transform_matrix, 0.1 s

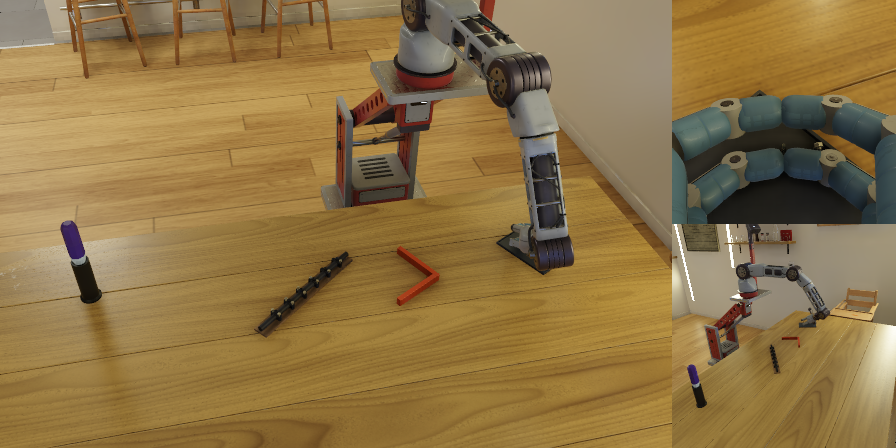R 667 154 23, -80 29 -53, 34 94 0, 0, tips 18 -6 130, 18 5 129, -18 6 130, -18 -7 130. Base. Camera 1802 -615 1125, -75 17 -64, 22 98 1
matrix: -0.497 0.337 -0.800 0.667 0.175 0.941 0.288 0.154 0.850 0.003 -0.527 0.023; gripper: 0.000; thumb: 0.018 -0.006 0.130; index: 0.018 0.005 0.129; middle: -0.018 0.006 0.130; ring: -0.018 -0.007 0.130
base: 0.000 0.000 0.000

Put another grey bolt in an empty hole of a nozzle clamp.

matrix: -0.497 0.337 -0.800 0.668 0.175 0.941 0.288 0.154 0.850 0.004 -0.527 0.024; thumb: 0.018 -0.003 0.128; index: 0.018 -0.001 0.125; middle: -0.018 -0.001 0.126; ring: -0.018 0.000 0.126
